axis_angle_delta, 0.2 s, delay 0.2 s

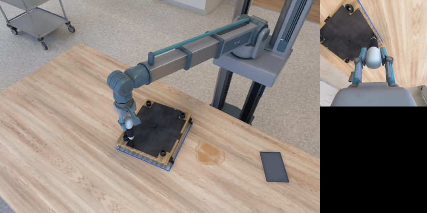R 826 -163 241, 0 1 -100, 94 -33 -1, 36. Base. Camera 1216 299 1032, -52 -40 -76, -59 80 -2

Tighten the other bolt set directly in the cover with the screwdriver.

position: 0.0 0.0 -0.4; rotation: 0.66 0.74 -0.15 0.1; gripper: 0.0
